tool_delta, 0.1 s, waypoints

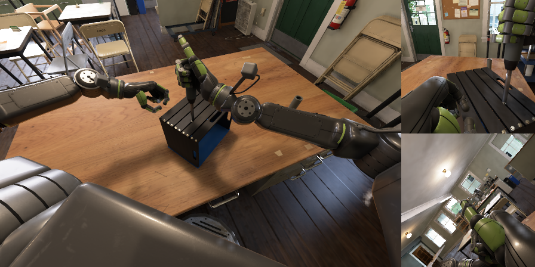R -88 206 349, -99 -11 -5, -4 -17 99, 0, tips 65 96 80, 22 34 63, 6 32 58, -12 29 54, -28 41 70. L -129 375 391, 60 75 -26, -62 24 -75, 2, tips 18 -34 106, 18 -59 108, 7 -43 74, -10 -40 66, -21 -39 59. Base. Camera 607, 0 81 59, 100 0 0

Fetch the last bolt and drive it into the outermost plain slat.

R499500500500499500500t499500500i500503500m500504498r500503496l500501498 L499500500500500500501t500500500i500499500m500500500r500500500l500500500 B500500500
